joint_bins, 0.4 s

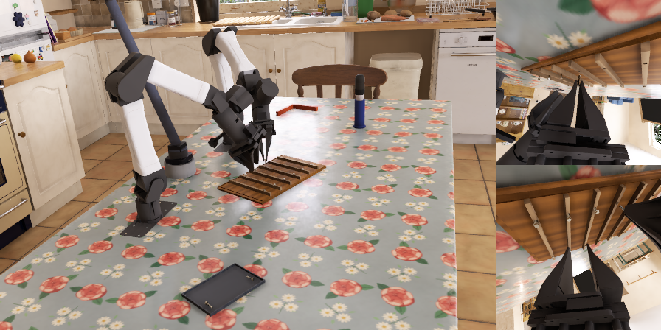R joints 55 -7 128 29 110 62, 269 -39 825, 55 18 -81, 13 95 30, 30. L joints 40 -14 143 10 71 -21, 270 68 806, 27 -65 -71, 93 38 1, 6. Camera 767 -1321 1389, -34 86 -38, 94 34 -7

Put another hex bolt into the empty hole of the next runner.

101 137 115 134 120 106 101 130 129 130 124 129 129 12
